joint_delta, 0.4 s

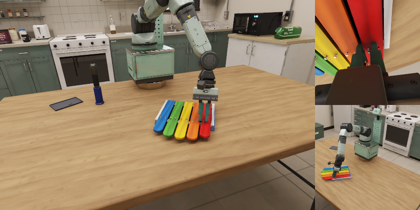R joints -3 64 14 88 -64 29 -80, 582 44 42, 28 -19 -94, 56 83 0, 15. Camera 1168 -337 431, -86 28 -43, 32 95 -4

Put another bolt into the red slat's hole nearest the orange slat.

R501493501504504504501496
